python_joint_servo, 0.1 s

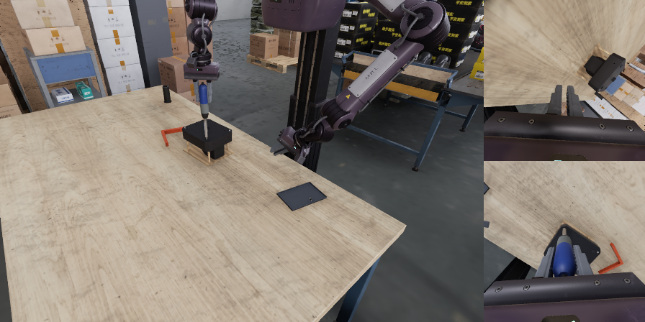R joints 97 8 -117 84 -64 9 121, 483 -13 1044, -1 0 -100, 71 -71 0, 30. L joints 33 66 -94 92 -11 23 -38, 321 199 868, 14 -75 -65, 55 -49 68, 8. Torso joints 920. Base. Camera 962 785 1394, -53 -64 -55, -78 63 1
right.servo_j([1.691, 0.148, -2.050, 1.473, -1.121, 0.161, 2.115])
right.gripper.move(0.030)
left.servo_j([0.577, 1.157, -1.645, 1.614, -0.189, 0.405, -0.661])
left.gripper.move(0.008)
torso.move(0.920)
base.move(0.000, 0.000, 0.000)

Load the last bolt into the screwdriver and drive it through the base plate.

right.servo_j([1.693, 0.149, -2.048, 1.475, -1.123, 0.162, 2.116])
right.gripper.move(0.000)
left.servo_j([0.560, 1.180, -1.594, 1.625, -0.261, 0.349, -0.385])
left.gripper.move(0.009)
